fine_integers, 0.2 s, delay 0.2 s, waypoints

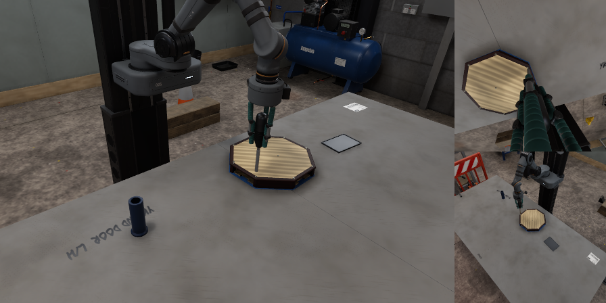R 547 98 185, -4 2 -100, 43 -90 -3, 35. Base. Camera 1184 -618 715, -63 58 -52, 66 75 4
54733,9826,18460,-30394,-6820,521,3511,0,0,0

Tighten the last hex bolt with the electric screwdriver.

49998,9608,21336,-30530,-6819,578,2633,2,60,1
